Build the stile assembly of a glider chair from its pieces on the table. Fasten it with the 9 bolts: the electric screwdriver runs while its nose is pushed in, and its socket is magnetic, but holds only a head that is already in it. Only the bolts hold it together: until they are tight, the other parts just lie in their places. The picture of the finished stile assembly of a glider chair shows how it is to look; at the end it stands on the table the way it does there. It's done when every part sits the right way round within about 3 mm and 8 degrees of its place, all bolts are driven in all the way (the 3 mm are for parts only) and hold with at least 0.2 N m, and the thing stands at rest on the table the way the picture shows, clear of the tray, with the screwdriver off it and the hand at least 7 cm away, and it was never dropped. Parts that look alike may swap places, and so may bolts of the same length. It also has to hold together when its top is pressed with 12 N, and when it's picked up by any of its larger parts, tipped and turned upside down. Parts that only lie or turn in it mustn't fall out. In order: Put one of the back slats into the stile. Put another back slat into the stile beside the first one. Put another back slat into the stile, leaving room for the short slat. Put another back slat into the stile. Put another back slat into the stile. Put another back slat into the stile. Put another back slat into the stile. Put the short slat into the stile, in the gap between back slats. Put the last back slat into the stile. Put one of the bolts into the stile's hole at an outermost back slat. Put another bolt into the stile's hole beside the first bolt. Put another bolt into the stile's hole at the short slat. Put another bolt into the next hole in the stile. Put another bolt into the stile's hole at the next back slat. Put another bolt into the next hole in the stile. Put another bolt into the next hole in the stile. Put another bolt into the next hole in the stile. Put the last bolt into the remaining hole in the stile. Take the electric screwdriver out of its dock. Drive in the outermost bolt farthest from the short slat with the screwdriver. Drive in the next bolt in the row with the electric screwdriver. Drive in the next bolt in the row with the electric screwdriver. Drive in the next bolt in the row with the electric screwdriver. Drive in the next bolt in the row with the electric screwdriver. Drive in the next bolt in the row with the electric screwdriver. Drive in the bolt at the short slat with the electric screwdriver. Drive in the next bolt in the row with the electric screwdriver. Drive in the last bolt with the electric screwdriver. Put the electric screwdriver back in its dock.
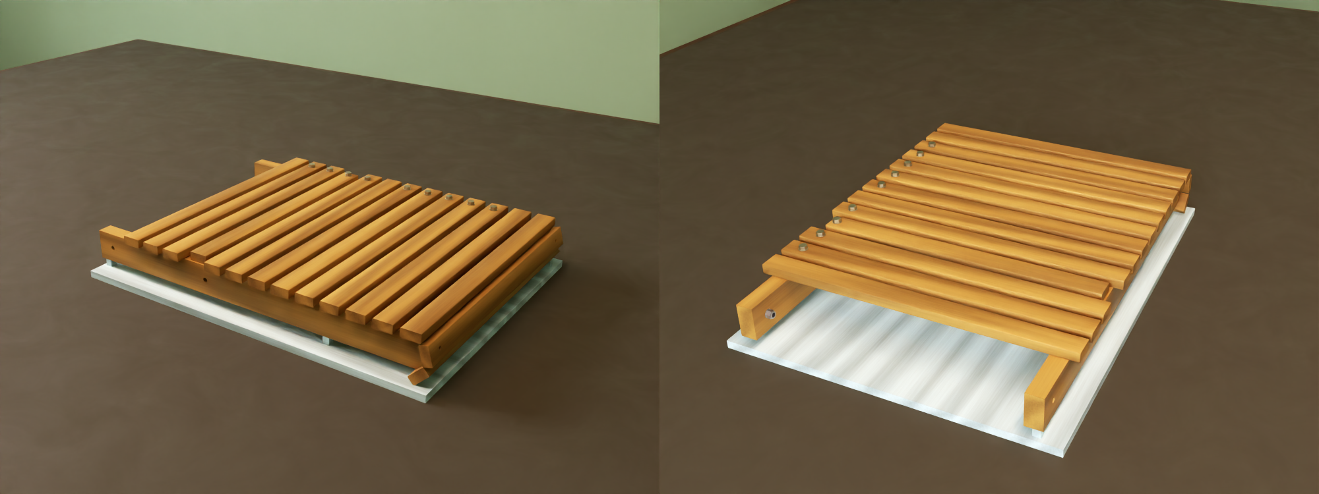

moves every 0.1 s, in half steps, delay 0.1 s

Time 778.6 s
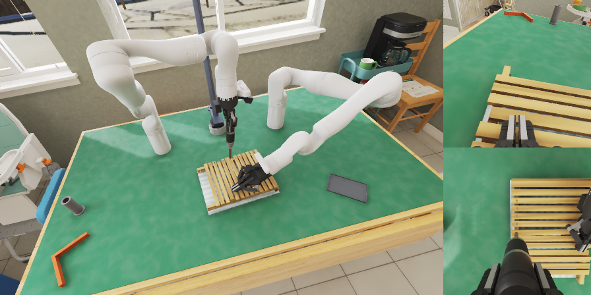C546 R500639408500600501529501404036e429553375 L502685363417549475463485592003e634607403

hold
hold
hold
hold
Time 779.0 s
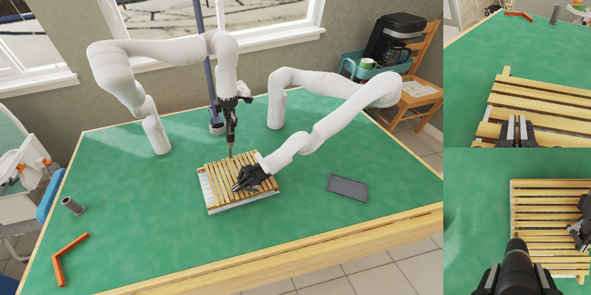C546 R500639408500600501529500404036e429553375 L502685363417549475463485592003e634607403

hold
hold
R497512497
hold
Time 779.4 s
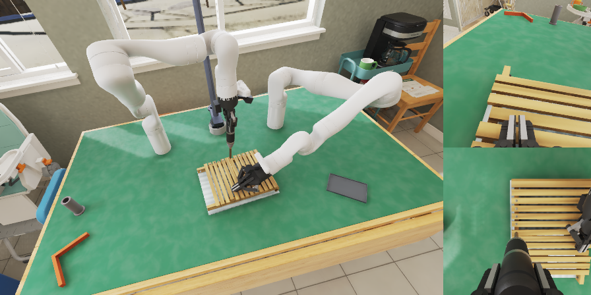C546 R500639408500600501529500404036e429553375 L502685363417549475463485592003e634607403

hold
R498514499
hold
hold
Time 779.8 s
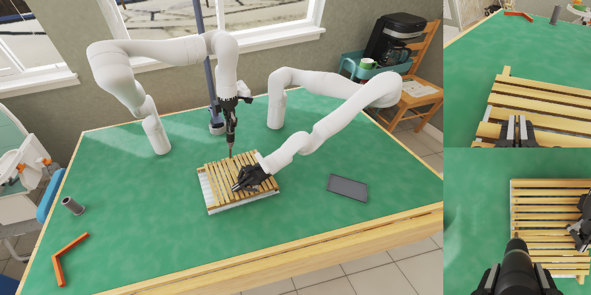C546 R500639408500600501529501404036e429553375 L502685363417549475463485592003e634607403

hold
R497514497
hold
hold
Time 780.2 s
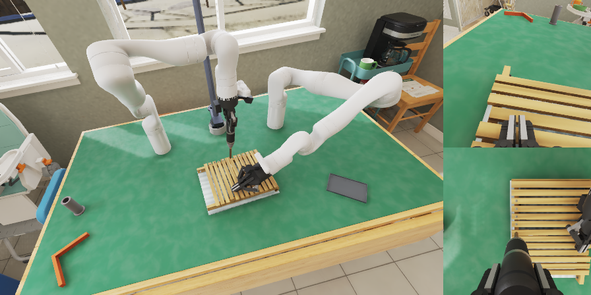C546 R500639408500600501529501404036e429553375 L502685363417549475463485592003e634607403

hold
hold
hold
hold
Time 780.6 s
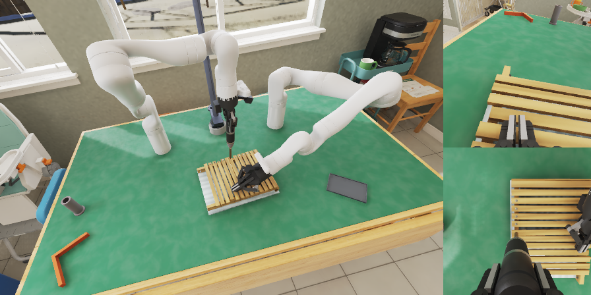C546 R500639408500600501529501404036e429553375 L502685363417549475463485592003e634607403

hold
hold
hold
hold
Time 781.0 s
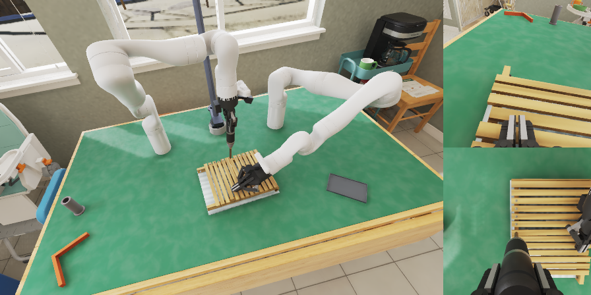C546 R500639408500600501529501404036e429553375 L502685363417549475463485592003e634607403

hold
hold
hold
hold
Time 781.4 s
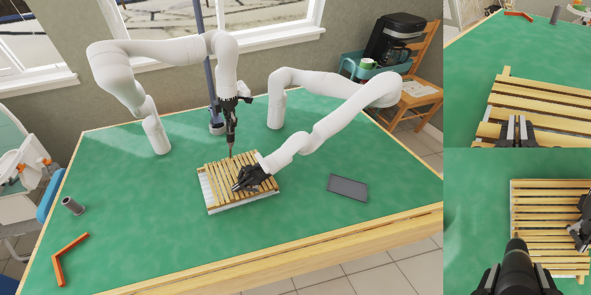C546 R500639408500600501529501404036e429553375 L502685363417549475463485592003e634607403

hold
hold
hold
hold
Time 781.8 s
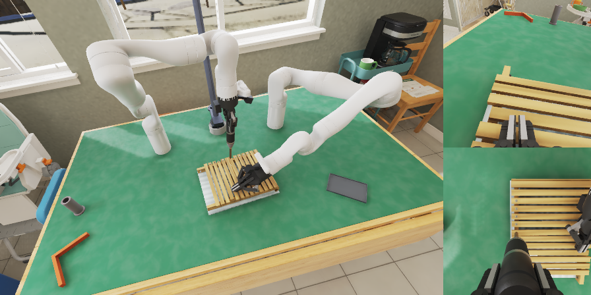C546 R500639408500600501529501404036e429553375 L502685363417549475463485592003e634607403

hold
hold
hold
hold
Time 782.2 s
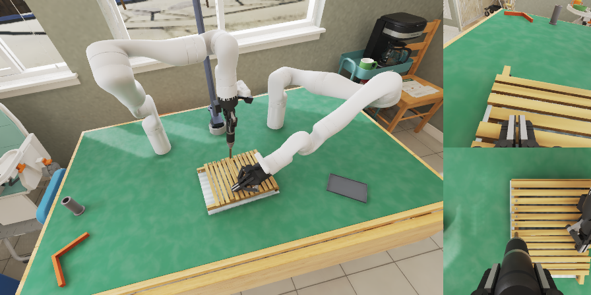C546 R500639408500600501529501404036e429553375 L502685363417549475463485592003e634607403

hold
hold
hold
hold
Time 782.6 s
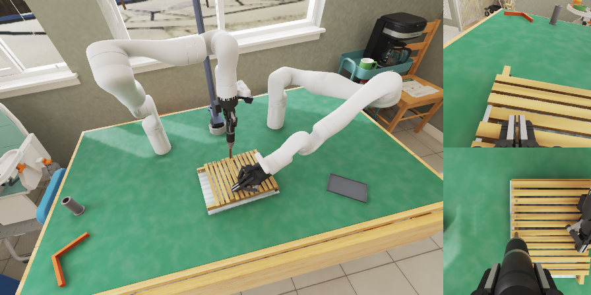C546 R500639408500600501529501404036e429553375 L502685363417549475463485592003e634607403

hold
hold
hold
hold
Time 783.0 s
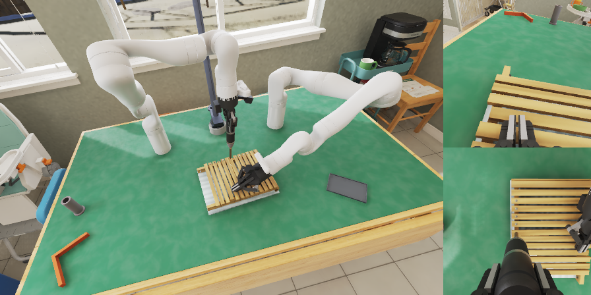C546 R500639408500600501529501404036e429553375 L502685363417549475463485592003e634607403

hold
R496512499
hold
R498508499
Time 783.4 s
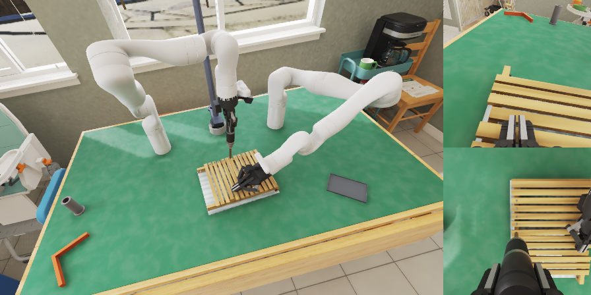C546 R500639408500600501529501404036e429553375 L502685363417549475463485592003e634607403

R498504499
R498500499
R498494499
R499492498
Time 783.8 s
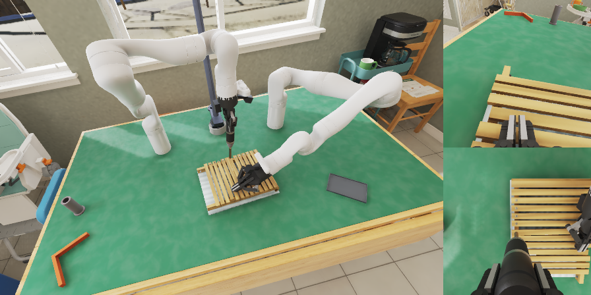C546 R500638408500600501529500404036e429553375 L502685363417549475463485592003e634607403

R499490498
R500484500e501502498
R504482501
R508484502
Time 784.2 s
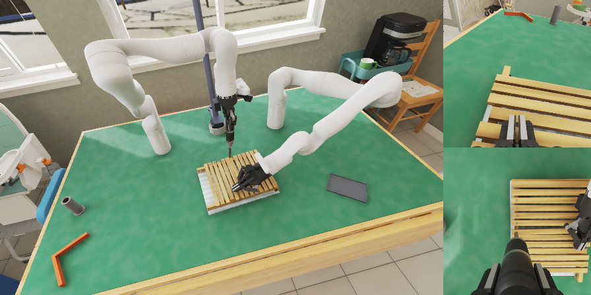C546 R500636408500600501528501404036e428553375 L502685363417549475463485592003e634607403

R512486503
R513488504
R513492506
R512494503
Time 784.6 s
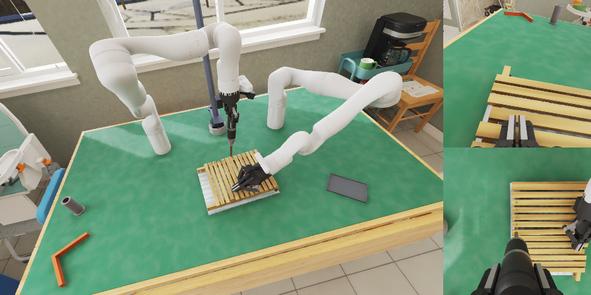C546 R502634408499600501529501404036e431553376 L502685363417549475463485592003e634607403

R510494503501500498500
hold
hold
hold
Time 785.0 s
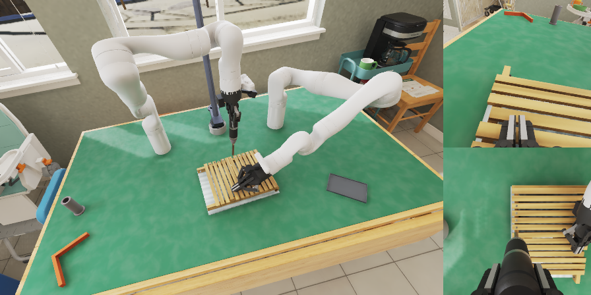C546 R503634409500600501529501404036e432553377 L502685363417549475463485592003e634607403

hold
hold
hold
L501500502
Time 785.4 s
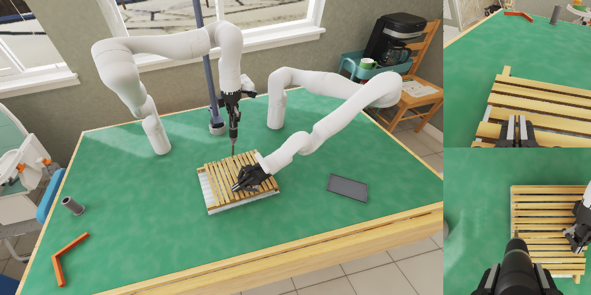C546 R503634409500600501529501404036e432553377 L502685363417549475463485592003e634607403

L503494503
L511490505
L519488507
L530494511
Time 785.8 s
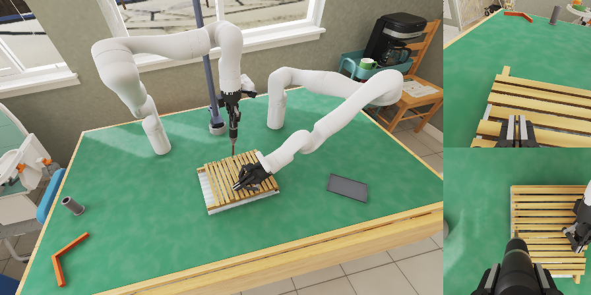C546 R503634409500600501529501404036e432553377 L503684364417549475463485592003e634606404

L537498510
L537502508
L529504508
L519510505
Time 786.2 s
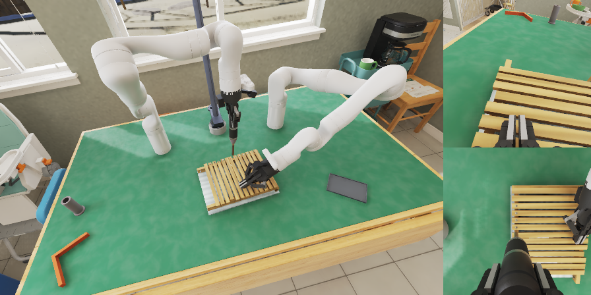C546 R503634409500600501529501404036e432553377 L510683366417549475463485592003e640605410

L509512505
L504510501
L500506500
L500506500
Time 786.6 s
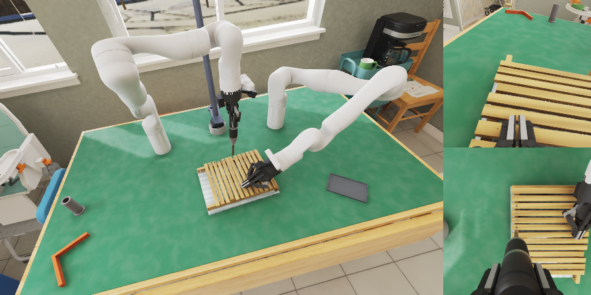C546 R503634409500600501529501404036e432553377 L512685367417549475463485592003e642607412

hold
hold
hold
hold
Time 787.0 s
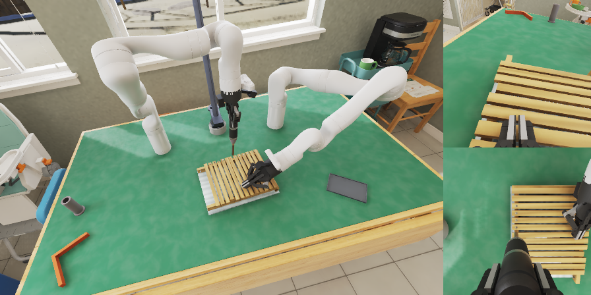C546 R503634409500600501529501404036e432553377 L512685367417549475463485592003e642607412

hold
hold
hold
hold
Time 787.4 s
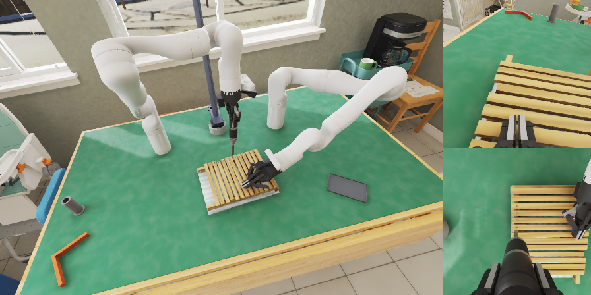C546 R503634409500600501529501404036e432553377 L512685367417549475463485592003e642607412

hold
hold
hold
hold
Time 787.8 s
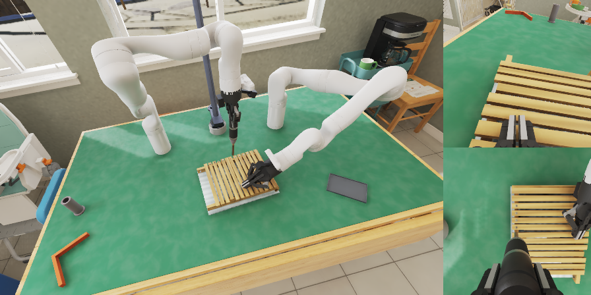C546 R503634409500600501529501404036e432553377 L512685367417549475463485592003e642607412

hold
hold
hold
hold
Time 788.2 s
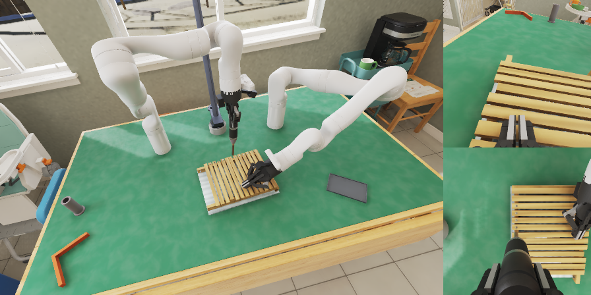C546 R503634409500600501529501404036e432553377 L512685367417549475463485592003e642607412

hold
hold
hold
hold
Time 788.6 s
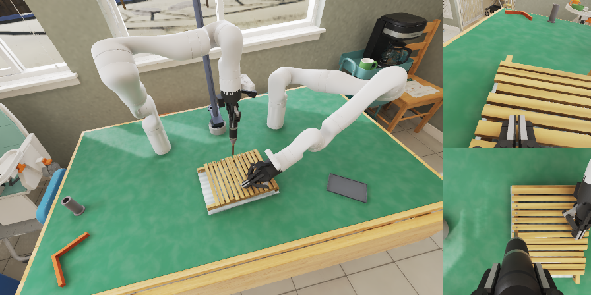C546 R503634409500600501529501404036e432553377 L512685367417549475463485592003e642607412

hold
hold
hold
hold
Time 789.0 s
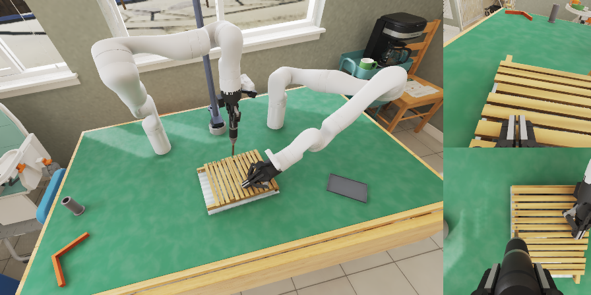C546 R503634409500600501529501404036e432553377 L512685367417549475463485592003e642607412

hold
hold
hold
hold
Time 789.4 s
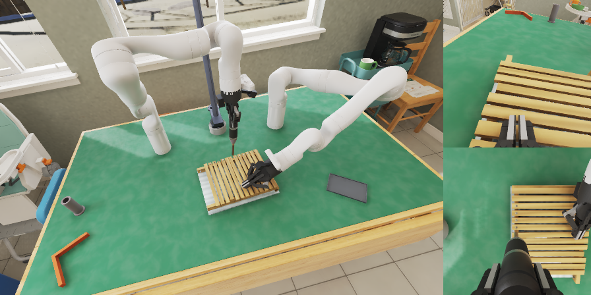C546 R503634409500600501529501404036e432553377 L512685367417549475463485592003e642607412

hold
hold
hold
hold
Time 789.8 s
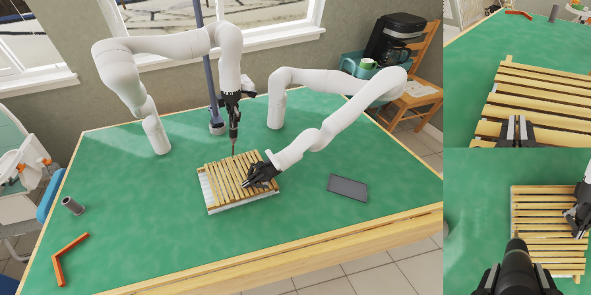C546 R503634409500600501529501404036e432553377 L512685367417549475463485592003e642607412

hold
hold
hold
hold
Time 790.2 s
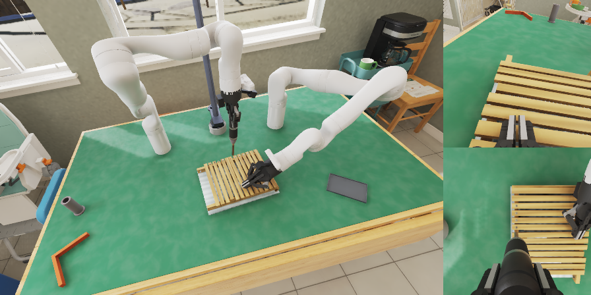C546 R503634409500600501529501404036e432553377 L512685367417549475463485592003e642607412

hold
hold
hold
hold
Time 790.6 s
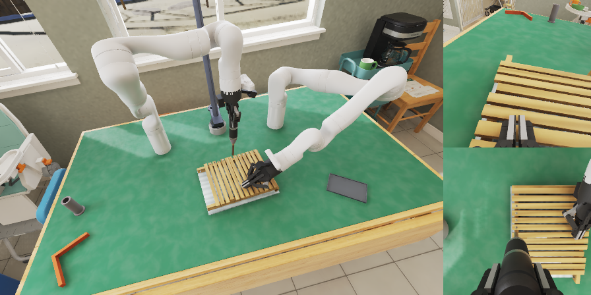C546 R503634409500600501529501404036e432553377 L512685367417549475463485592003e642607412

hold
hold
hold
hold
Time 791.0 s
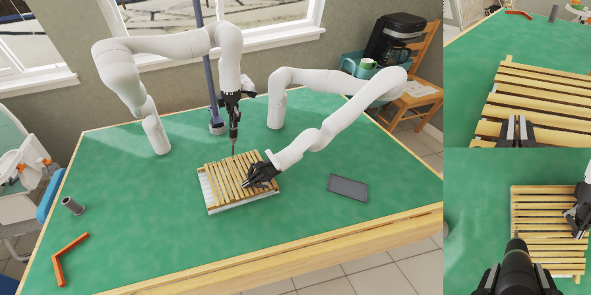C546 R503634409500600501529501404036e432553377 L512685367417549475463485592003e642607412

hold
hold
hold
hold
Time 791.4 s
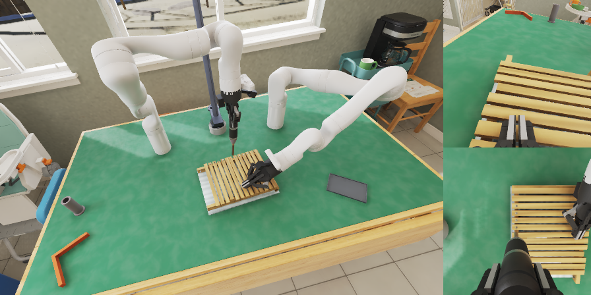C546 R503634409500600501529501404036e432553377 L512685367417549475463485592003e642607412

hold
hold
hold
hold
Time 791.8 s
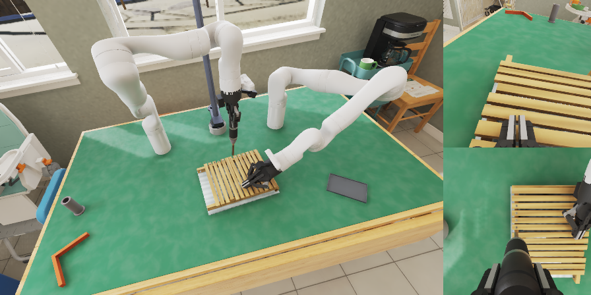C546 R503634409500600501529501404036e432553377 L512685367417549475463485592003e642607412

hold
hold
hold
hold
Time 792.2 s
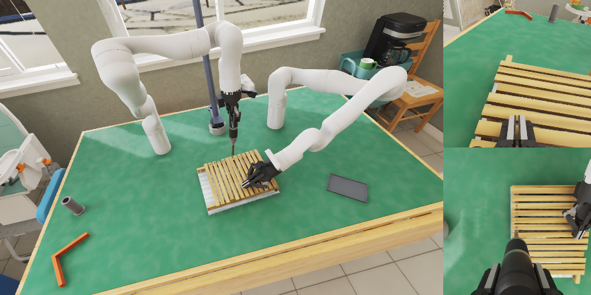C546 R503634409500600501529501404036e432553377 L512685367417549475463485592003e642607412

hold
hold
hold
hold
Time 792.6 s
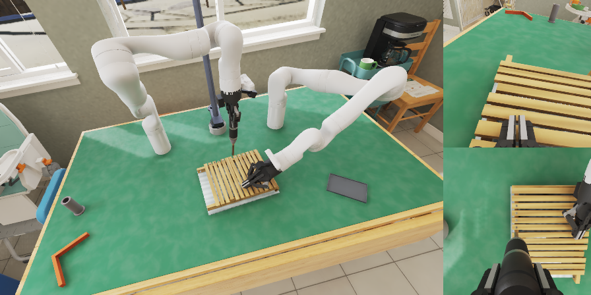C546 R503634409500600501529501404036e432553377 L512685367417549475463485592003e642607412

hold
hold
hold
hold
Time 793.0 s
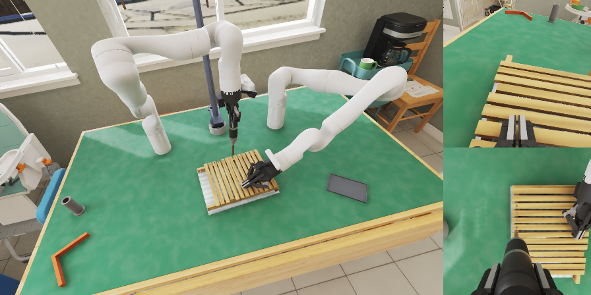C546 R503634409500600501529501404036e432553377 L512685367417549475463485592003e642607412

hold
hold
hold
hold
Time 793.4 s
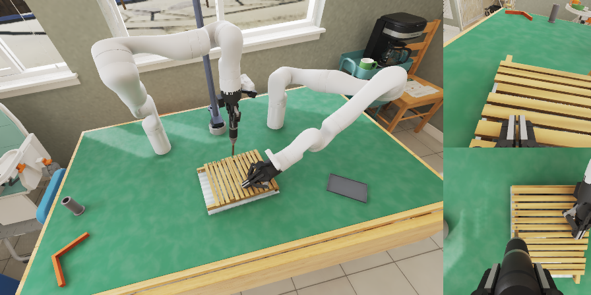C546 R503634409500600501529501404036e432553377 L512685367417549475463485592003e642607412

hold
hold
hold
hold
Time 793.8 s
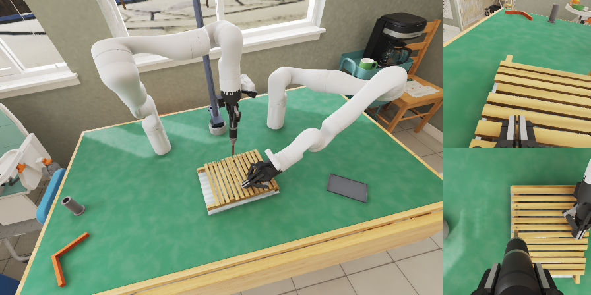C546 R503634409500600501529501404036e432553377 L512685367417549475463485592003e642607412

hold
hold
hold
hold
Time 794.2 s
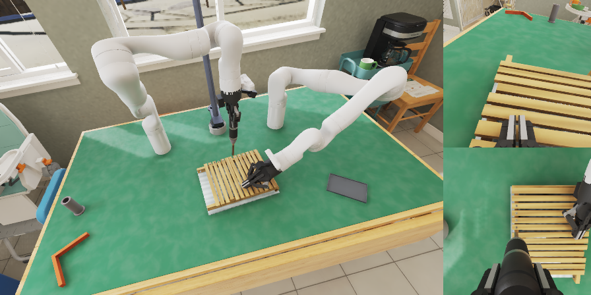C546 R503634409500600501529501404036e432553377 L512685367417549475463485592003e642607412

hold
hold
hold
hold
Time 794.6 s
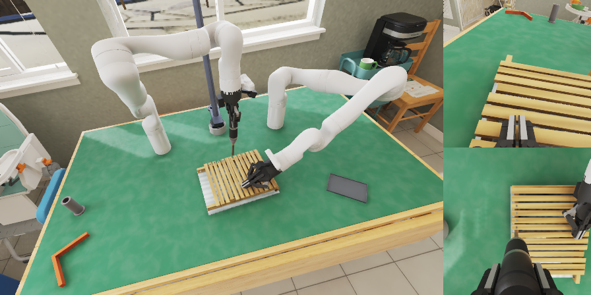C546 R503634409500600501529501404036e432553377 L512685367417549475463485592003e642607412

hold
hold
hold
hold
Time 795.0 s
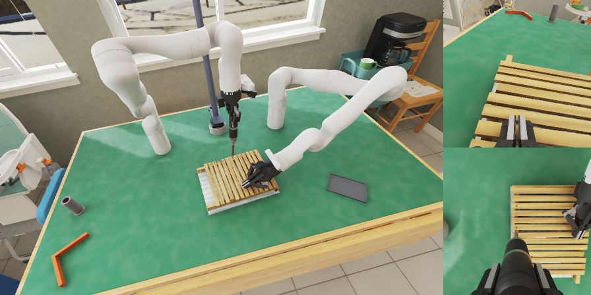C546 R503634409500600501529501404036e432553377 L512685367417549475463485592003e642607412

hold
hold
hold
hold
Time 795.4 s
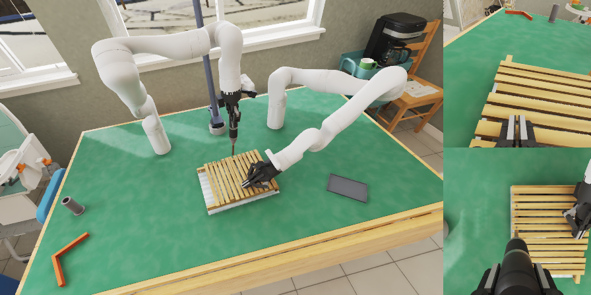C546 R503634409500600501529501404036e432553377 L512685367417549475463485592003e642607412

hold
hold
hold
hold
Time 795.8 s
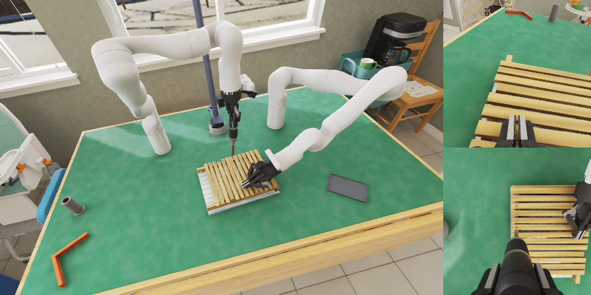C546 R503634409500600501529501404036e432553377 L512685367417549475463485592003e642607412

hold
hold
hold
hold
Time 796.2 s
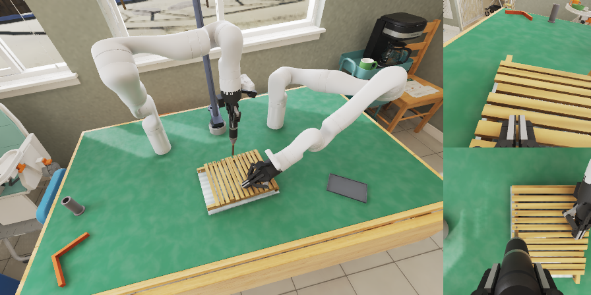C546 R503634409500600501529501404036e432553377 L512685367417549475463485592003e642607412

hold
hold
hold
hold
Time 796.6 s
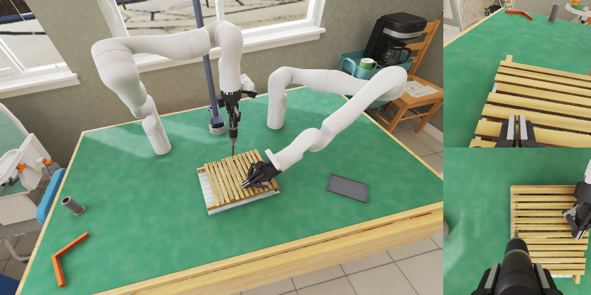C546 R503634409500600501529501404036e432553377 L512685367417549475463485592003e642607412

hold
hold
hold
hold
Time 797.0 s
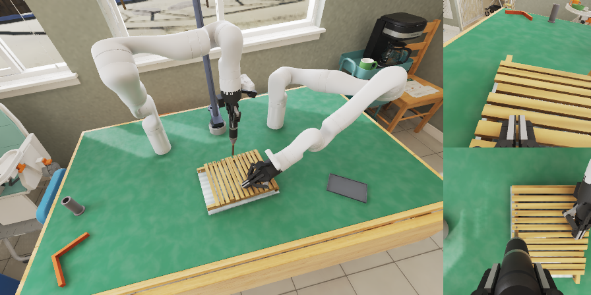C546 R503634409500600501529501404036e432553377 L512685367417549475463485592003e642607412

hold
hold
hold
hold
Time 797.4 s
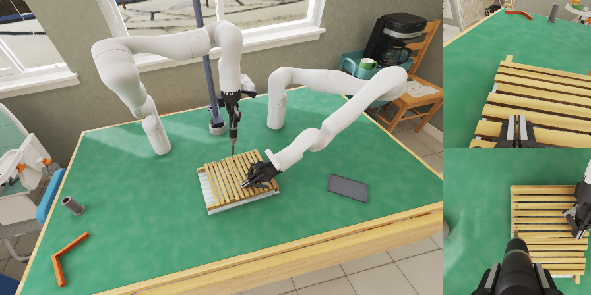C546 R503634409500600501529501404036e432553377 L512685367417549475463485592003e642607412

hold
hold
hold
hold
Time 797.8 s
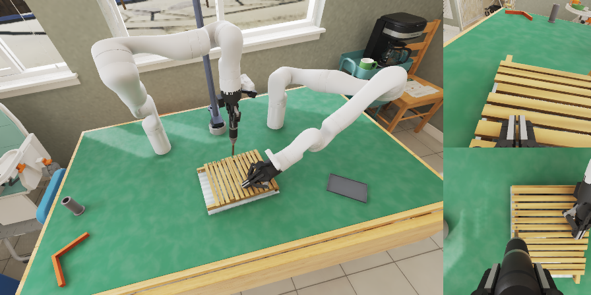C546 R503634409500600501529501404036e432553377 L512685367417549475463485592003e642607412

hold
hold
hold
hold
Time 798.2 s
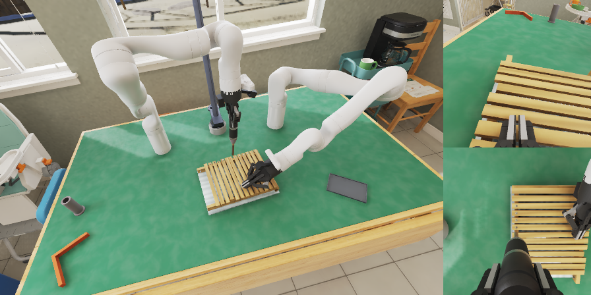C546 R503634409500600501529501404036e432553377 L512685367417549475463485592003e642607412

hold
hold
hold
hold
